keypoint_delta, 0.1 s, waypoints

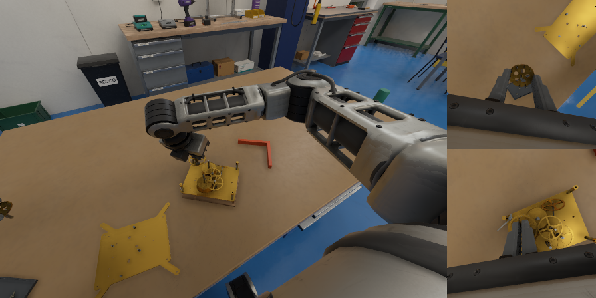R -82 376 350, 17 90 40, 94 -2 -35, 4. L -429 295 139, 5 100 7, 72 1 -69, 37. Base. Head -25 45. Camera 492, 0 71 71, 100 0 0

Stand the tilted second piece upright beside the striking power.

R501500499504499501496500503 L499500501494500506507501492 B500500500 E501500
